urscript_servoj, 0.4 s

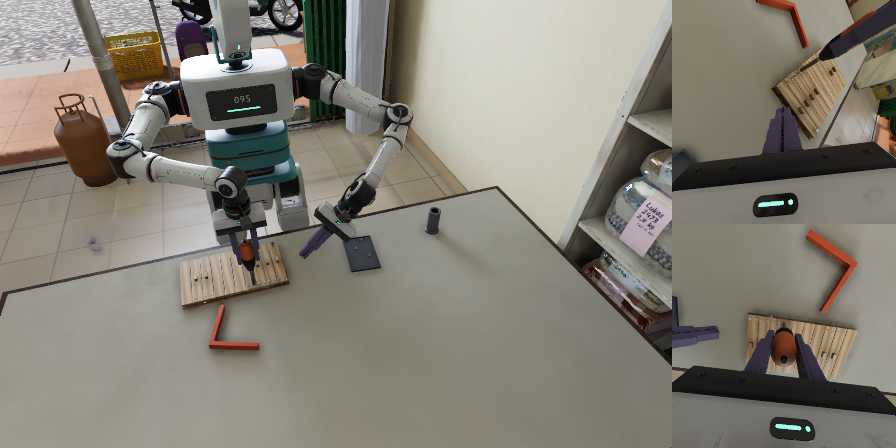R joints 88 18 -90 77 -92 89 -123, 521 -68 900, 0 0 -100, 4 -100 0, 38. L joints 70 50 -91 92 -61 46 -4, 479 98 831, 4 -71 -70, -44 -64 63, 2. Torso joints 351. Base. Camera 1398 -36 1761, -73 18 -66, 26 97 -2
servoj([1.5325, 0.3061, -1.5678, 1.3389, -1.6028, 1.5554, -2.1443]) # right
rq_move(180) # right
servoj([1.2174, 0.8753, -1.5955, 1.6030, -1.0637, 0.8008, -0.0724]) # left
rq_move(252) # left
set_torso([0.351])
set_base([0.000, 0.000, 0.0000])

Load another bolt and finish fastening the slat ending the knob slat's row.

servoj([1.5255, 0.3055, -1.5895, 1.3335, -1.6017, 1.5336, -2.1474]) # right
rq_move(200) # right
servoj([0.9500, 0.7708, -1.3447, 1.5274, -0.9699, 0.7660, -0.9325]) # left
rq_move(255) # left
set_torso([0.357])
